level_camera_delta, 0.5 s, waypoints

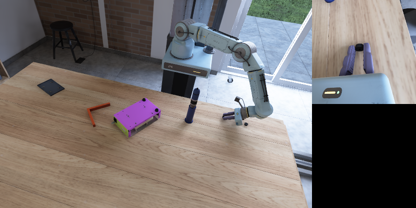R 465 808 789, -84 51 22, 25 0 97, 19. Base. Camera 825, 5 69 73, 100 -7 0

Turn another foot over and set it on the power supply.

R500502500500500500497 B500500500
